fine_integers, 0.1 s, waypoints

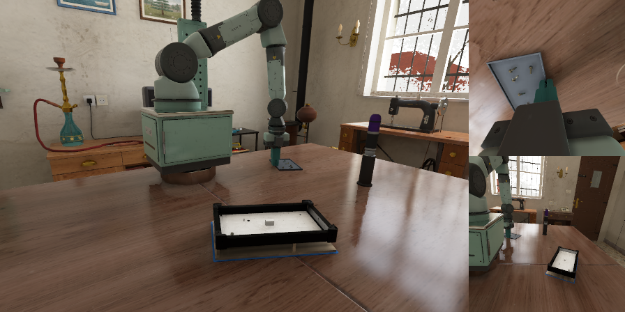R 72 352 16, 0 1 -100, -42 -91 -1, 3. Camera 793 -322 307, -81 53 -27, 54 84 2
7162,35171,1646,-30528,6808,9,279

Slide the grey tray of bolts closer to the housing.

6677,32539,1643,-30660,6863,-94,169
